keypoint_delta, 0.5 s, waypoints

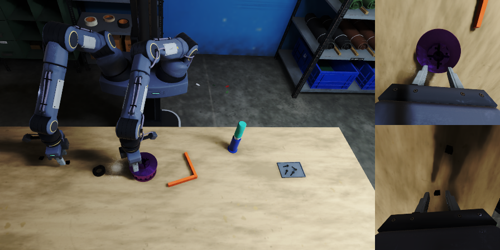R -451 945 563, 0 100 0, -18 0 98, 40. L -145 901 526, 0 100 0, 36 0 -93, 50. Base. Camera 987, 6 77 63, 100 -8 0

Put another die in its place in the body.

L501500521460499497541499503
